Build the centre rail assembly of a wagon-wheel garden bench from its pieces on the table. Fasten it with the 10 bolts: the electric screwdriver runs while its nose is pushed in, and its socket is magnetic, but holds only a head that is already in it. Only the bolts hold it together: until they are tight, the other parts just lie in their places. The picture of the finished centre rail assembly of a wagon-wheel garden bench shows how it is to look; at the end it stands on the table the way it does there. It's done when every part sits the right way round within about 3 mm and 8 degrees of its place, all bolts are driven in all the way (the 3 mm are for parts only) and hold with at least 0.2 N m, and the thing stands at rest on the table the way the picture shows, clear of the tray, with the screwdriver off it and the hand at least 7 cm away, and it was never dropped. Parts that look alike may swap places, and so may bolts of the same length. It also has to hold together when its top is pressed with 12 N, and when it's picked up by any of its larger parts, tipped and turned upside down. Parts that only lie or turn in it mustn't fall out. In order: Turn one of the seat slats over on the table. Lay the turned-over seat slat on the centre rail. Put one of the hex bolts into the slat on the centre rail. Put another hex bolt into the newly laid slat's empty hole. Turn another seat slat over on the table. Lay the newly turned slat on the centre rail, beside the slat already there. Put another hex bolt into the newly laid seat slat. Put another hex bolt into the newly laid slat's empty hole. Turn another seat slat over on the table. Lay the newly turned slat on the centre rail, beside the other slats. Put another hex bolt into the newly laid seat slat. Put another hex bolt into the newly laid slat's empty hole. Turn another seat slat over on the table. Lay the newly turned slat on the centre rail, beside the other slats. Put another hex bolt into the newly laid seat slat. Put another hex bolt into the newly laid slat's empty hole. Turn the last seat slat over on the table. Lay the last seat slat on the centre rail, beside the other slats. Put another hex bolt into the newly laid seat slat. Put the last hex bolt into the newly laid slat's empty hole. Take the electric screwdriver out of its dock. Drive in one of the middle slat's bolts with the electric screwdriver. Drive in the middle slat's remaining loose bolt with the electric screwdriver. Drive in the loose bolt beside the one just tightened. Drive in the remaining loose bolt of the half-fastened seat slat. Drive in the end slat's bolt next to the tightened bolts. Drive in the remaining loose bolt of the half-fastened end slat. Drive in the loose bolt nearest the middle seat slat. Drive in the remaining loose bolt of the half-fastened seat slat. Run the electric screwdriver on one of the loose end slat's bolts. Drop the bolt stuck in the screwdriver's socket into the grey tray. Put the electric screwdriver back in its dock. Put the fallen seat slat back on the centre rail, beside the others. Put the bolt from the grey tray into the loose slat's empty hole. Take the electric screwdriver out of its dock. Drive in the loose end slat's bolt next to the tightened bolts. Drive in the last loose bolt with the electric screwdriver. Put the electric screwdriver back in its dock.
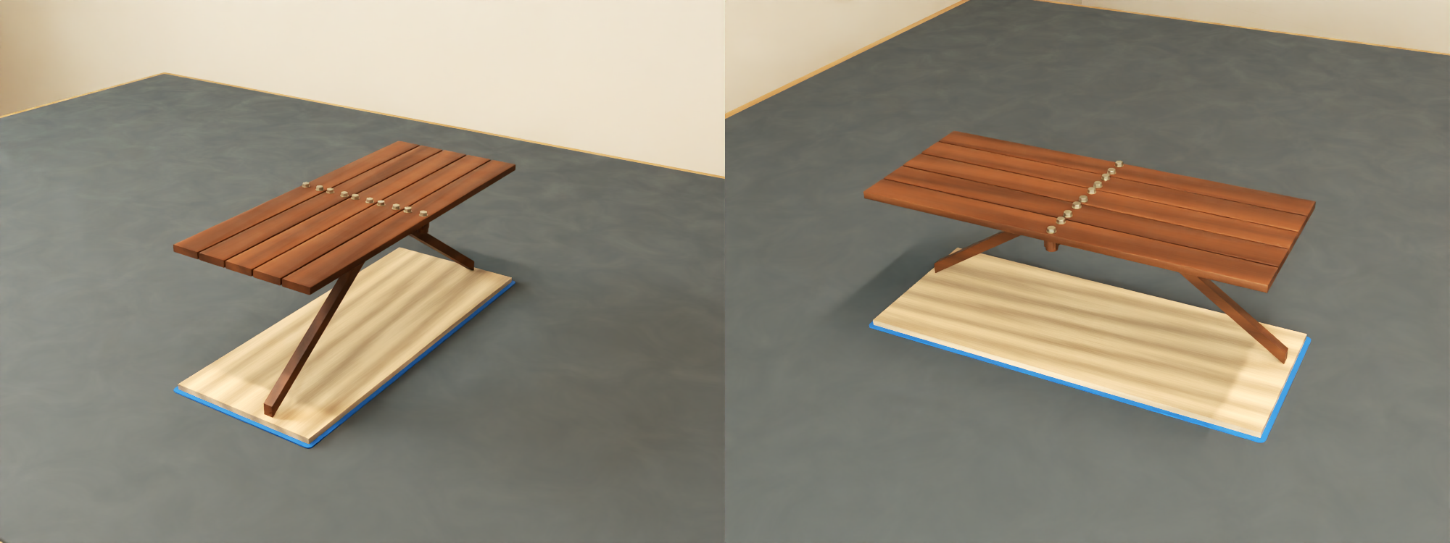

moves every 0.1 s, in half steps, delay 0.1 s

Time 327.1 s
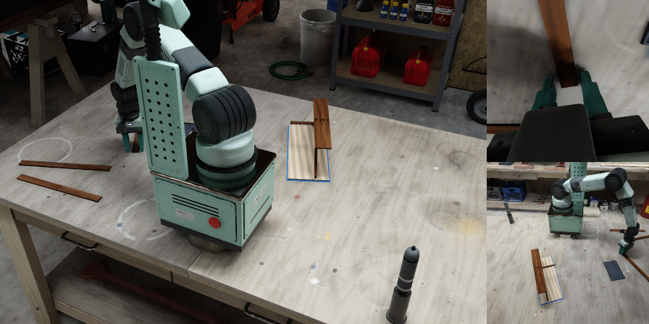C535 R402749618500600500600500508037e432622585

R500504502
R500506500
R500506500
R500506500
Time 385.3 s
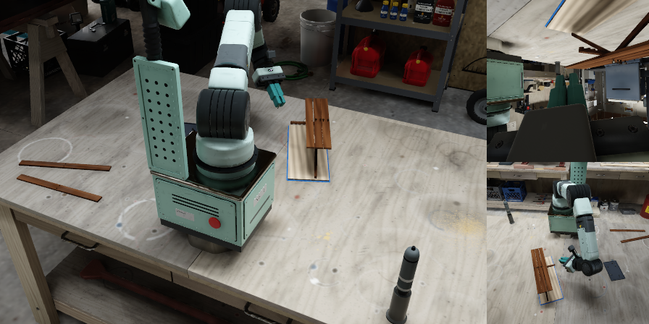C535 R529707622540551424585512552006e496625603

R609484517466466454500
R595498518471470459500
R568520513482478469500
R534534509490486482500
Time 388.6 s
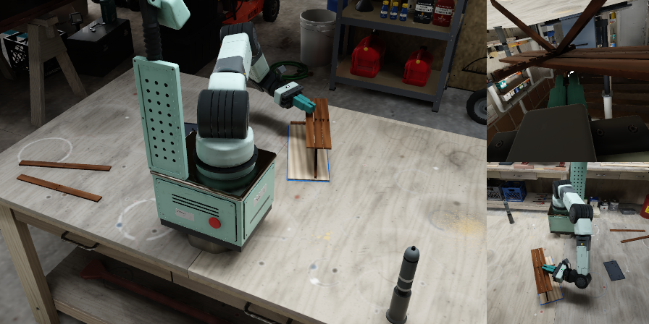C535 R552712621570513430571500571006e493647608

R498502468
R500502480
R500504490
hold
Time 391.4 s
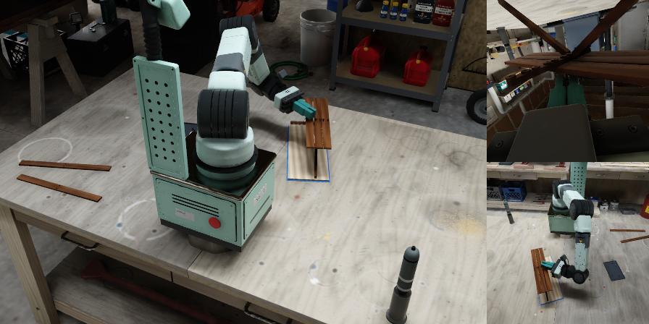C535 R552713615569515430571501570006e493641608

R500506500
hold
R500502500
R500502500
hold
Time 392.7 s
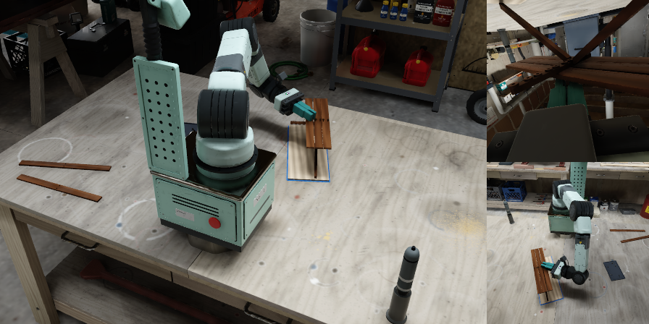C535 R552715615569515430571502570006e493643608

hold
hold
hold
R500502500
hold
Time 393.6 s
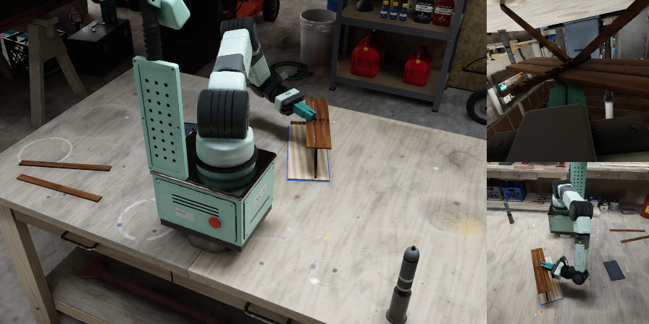C535 R552715615569516430571502570006e493643608

hold
R500504498
hold
R500500500
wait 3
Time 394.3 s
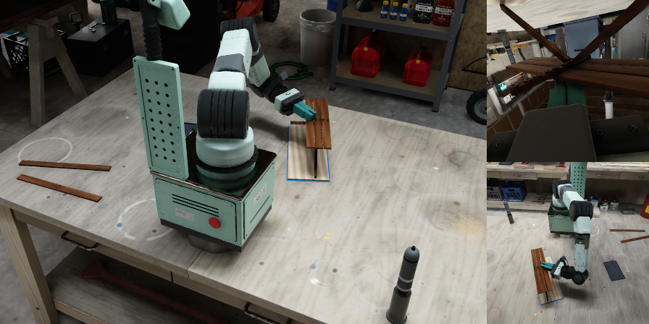C535 R552715615569516430571502570006e493643608

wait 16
R500500498
hold
R498500500
hold
hold
R500500498502502498500
R500500498503502495500
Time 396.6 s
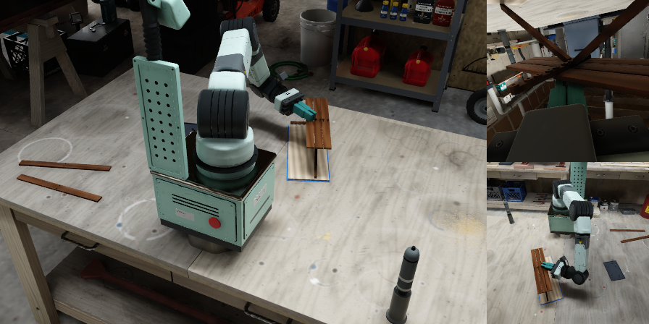C535 R552715615569516430571502570006e493643608

hold
R500500500500500498500
hold
hold
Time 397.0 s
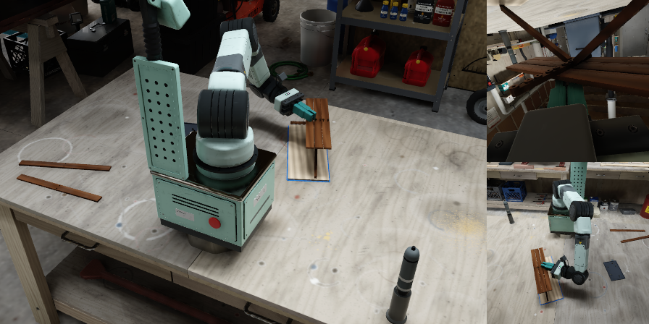C535 R552715615569515429572500570006e493643608

hold
R500502500
hold
R500504500
hold
R500500500
hold
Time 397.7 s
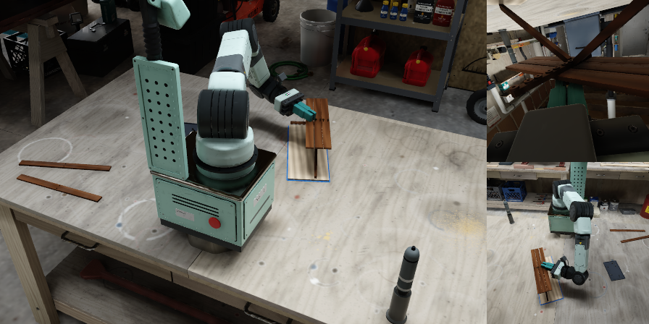C535 R552715615569514429572500570006e493644608

hold
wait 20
R500498500
hold
R500500502500498500500
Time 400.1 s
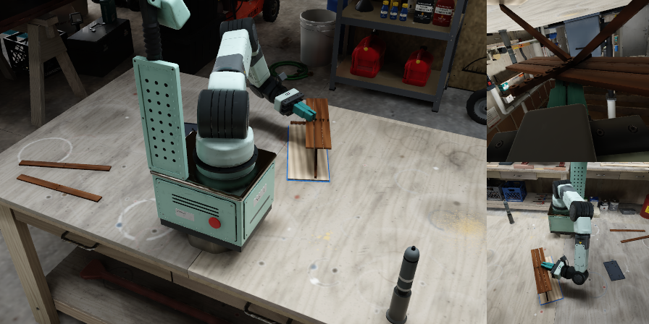C535 R552715615569515429572500570006e493643608

R500500502500496500500
hold
hold
hold
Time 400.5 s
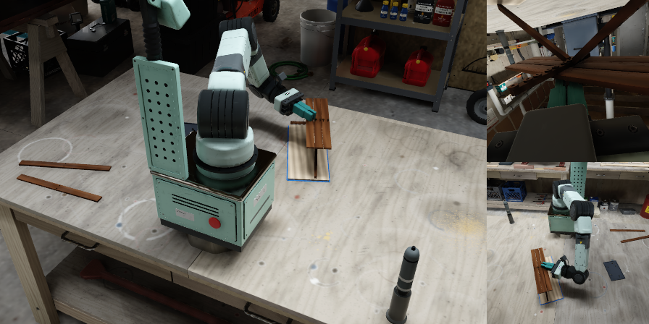C535 R552715615570515430570500571006e492643608

hold
R500502500
hold
R500502498
R500502498
R500502500
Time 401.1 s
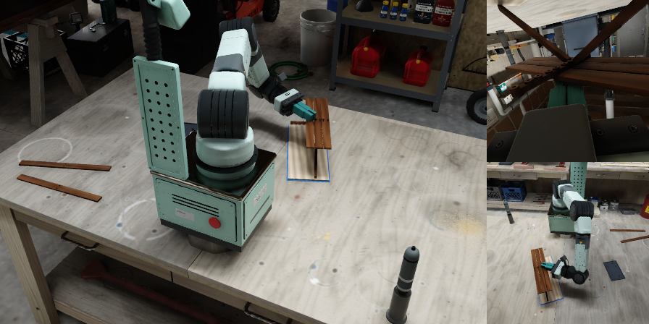C535 R552715615570515430570500571006e492643608

R500504500
hold
R500500500
hold
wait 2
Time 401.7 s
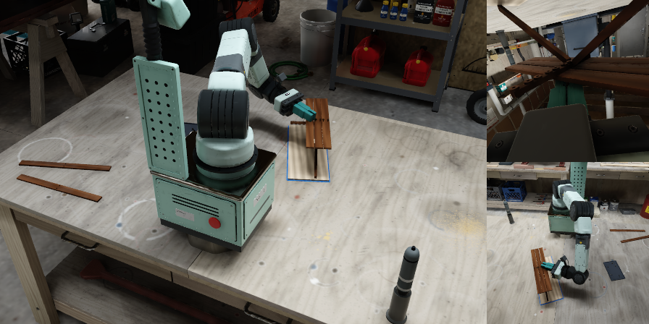C535 R552715615570515430570500571006e492643608

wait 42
R500500498500500500514
R500500498500500500504
R500498500
R500488500
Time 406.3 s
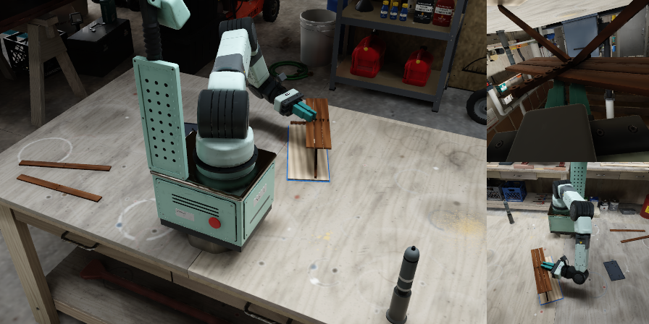C535 R552715615570515430570500571010e492643608

R495476503500502502500
R483462507503504504500
R464462515510512508500
R432480526519522515500
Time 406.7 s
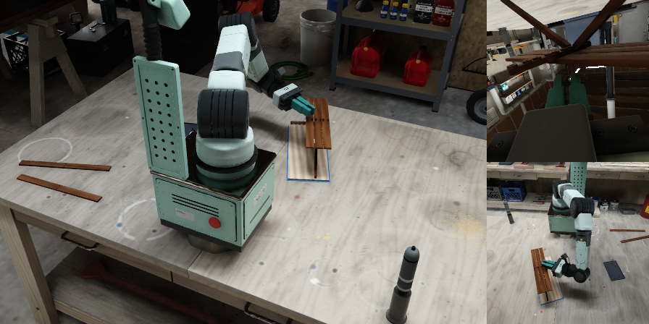C535 R550710616568517429572500570010e492639607

R407506535527530521500
R396524539531534522500
R390532540533538522500
R384536541534538520500
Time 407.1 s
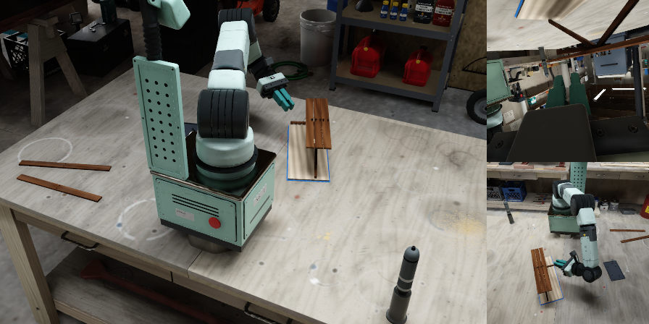C535 R530711623548540422585500552010e491635607

R382536544536538515500
R381540546538538515500
R385540547539538513500
R383540550541538510500
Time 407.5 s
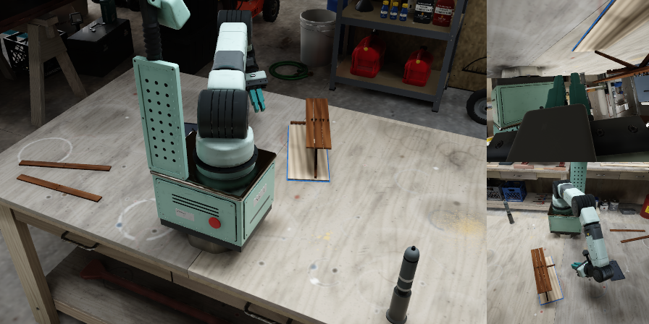C535 R506719632522564427596500528010e490636607

R387538549540538506500
R386540551542538504500
R388540553541538502500
R387536555541538500500
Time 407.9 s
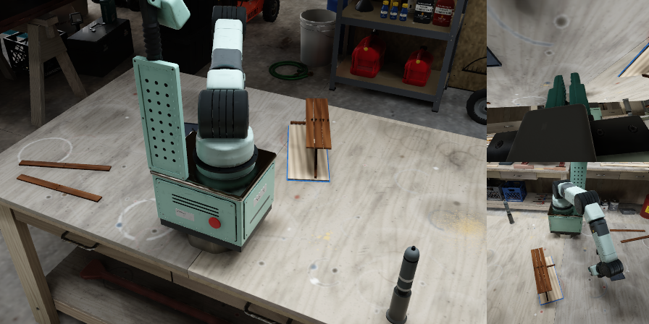C535 R483727642502583445600499502010e486633606

R385534557542538496500
R388534555541538492500
R390534554541538490500
R400532552538536488500
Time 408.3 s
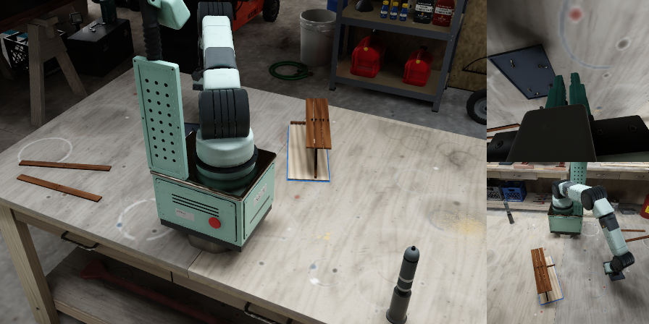C535 R457735655494597475596499472010e473630605

R407532547536532489500
R430536536528526488500
R452536526521520492500
R480532512511510496500
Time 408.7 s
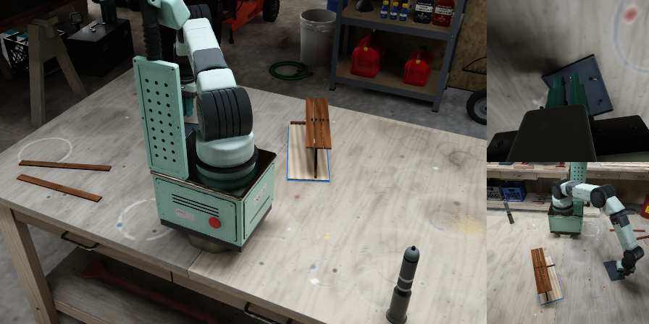C535 R441741662498600495589499454010e459633602

R495522505
hold
R500504500
hold
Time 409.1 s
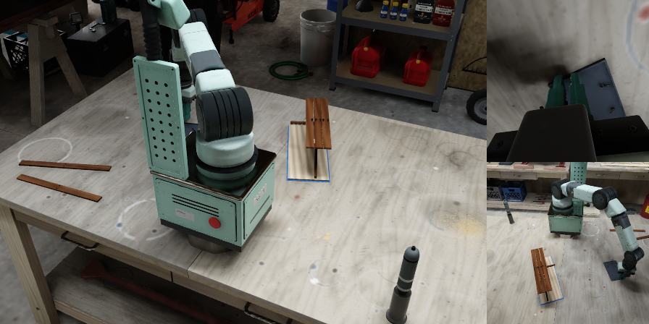C535 R441744663499600498588500453010e458635603

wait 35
R497500496
R496500493
R496500491
R496502489
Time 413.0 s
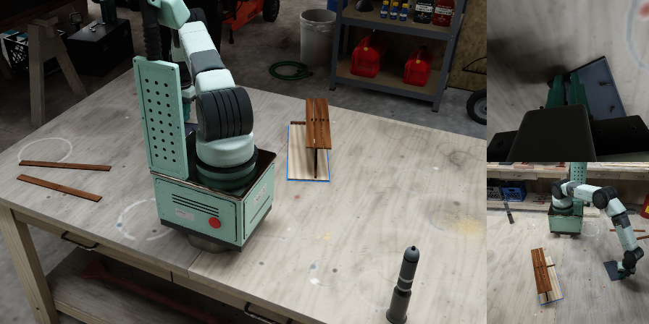C535 R440744662499600498588500453010e457634602

R495502487
R494502489
R494500491
R494500489
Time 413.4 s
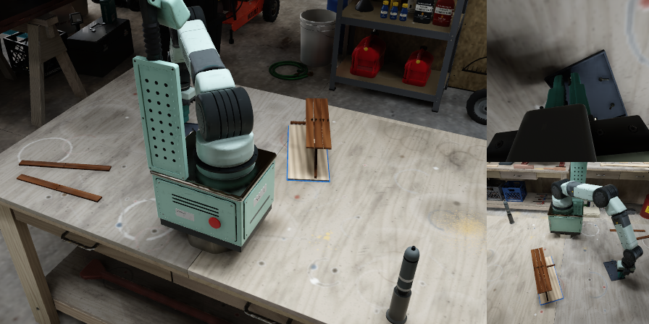C535 R439745660499600497588500453010e457633602

R496500489
R496502489
R494504491
R492504491
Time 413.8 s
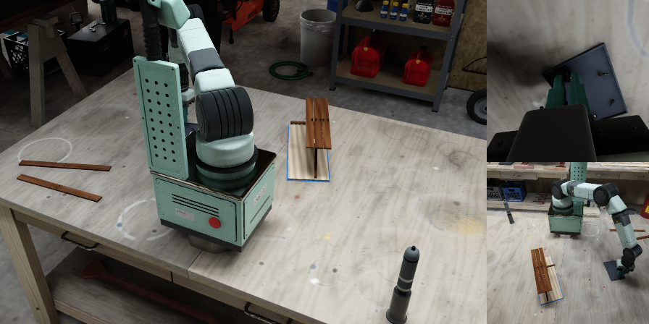C535 R438745657499600498588500453010e455631601

R494504489
R496504489500498500500
R496506491
R496506493
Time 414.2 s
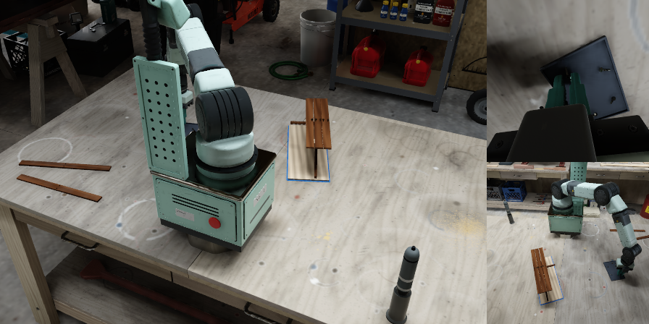C535 R437746655499600498589500454010e455630600

R497508495
R499510496
R500512498
R500510500
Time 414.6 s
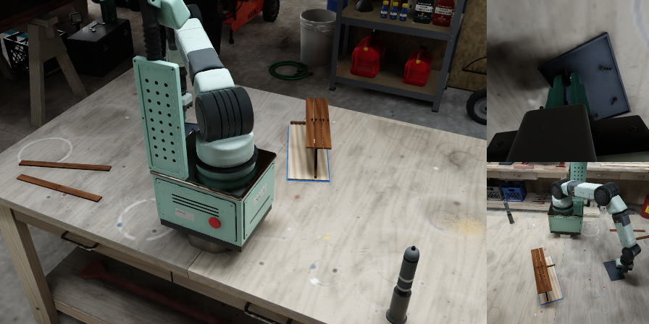C535 R436748654499600498589500454010e454631600

R500508500
R500506500
R500506500
hold
R500500500
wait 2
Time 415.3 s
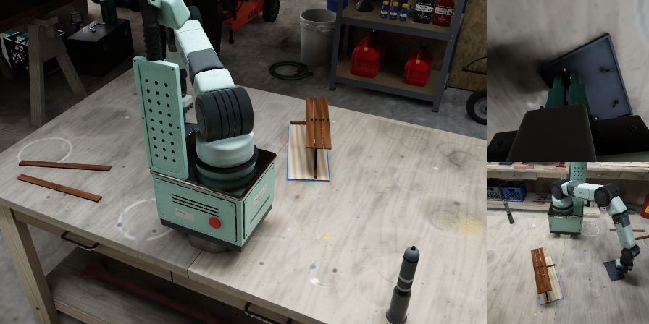C535 R436749654499600498589500454010e454632601

hold
hold
hold
hold
R500500500500500500490
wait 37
R500494500
R500488498
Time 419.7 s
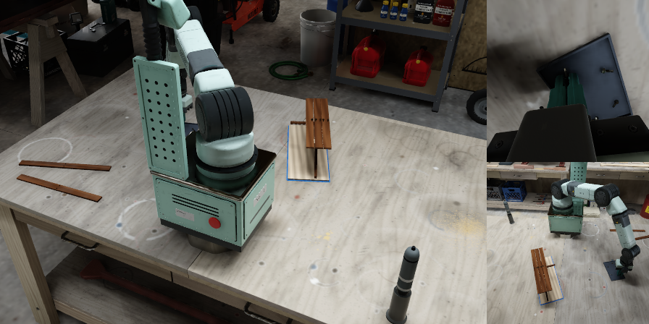C535 R436749654499600498589500454006e454632601

R505474495496498501500
R516460489492494500500
R539452482482486502500
R563454469470478502500
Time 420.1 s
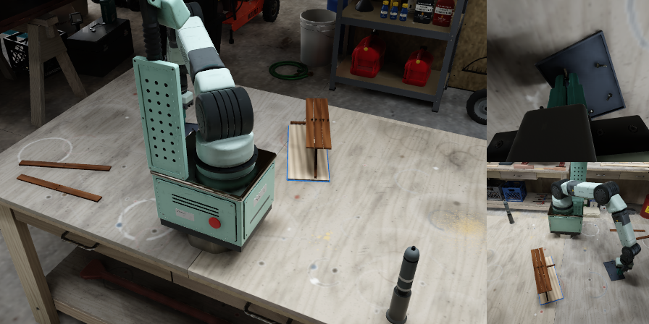C535 R438743653499600494590498457006e458627600

R581458457462472501500
R590460450457468500500
R598458450455466499500
R607458452455464497500
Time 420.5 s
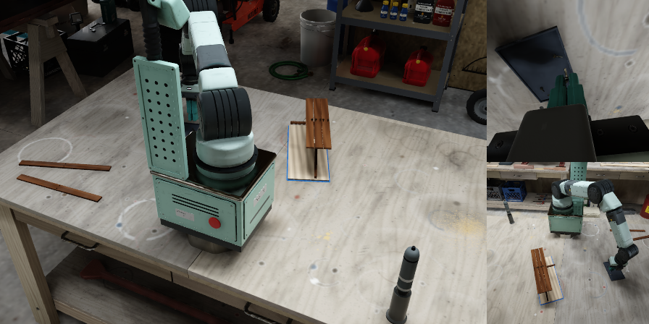C535 R453735645501596471596491474006e467625602

R608460456456464494500
R611460454458464492500
R610460460460464492500
R614460467462462491500
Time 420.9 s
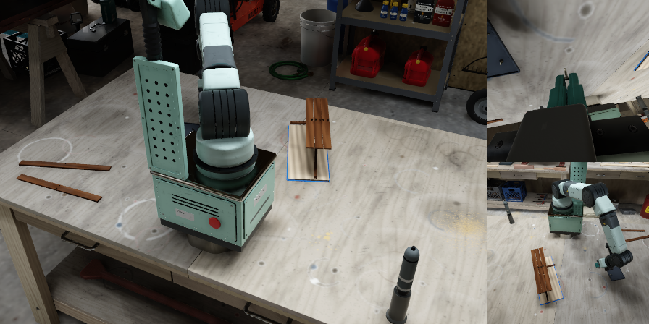C535 R475726636515583446599484503006e475627604

R613462474461464489500
R617464475463464489500
R618464479463464487500
R617460481465466487500
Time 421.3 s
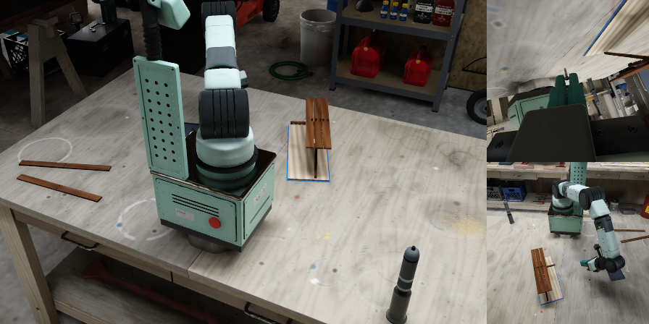C535 R501717629538562431592483536006e480630606

R615458483465468487500
R608458489465472489500
R606458491463476489500
R607460493463480489500
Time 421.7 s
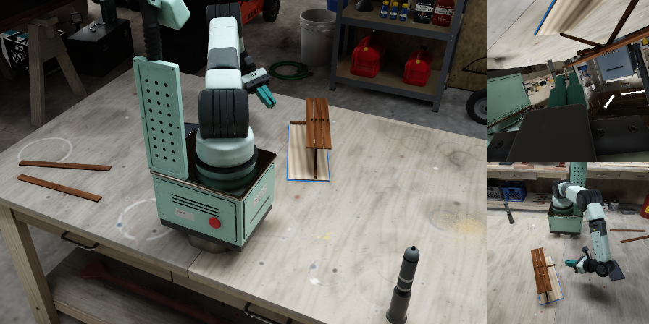C535 R522710627556543429582487556006e483632606

R603470496465482489500
R596484499467484490500
R573506500474488493500
R543530502485492495500
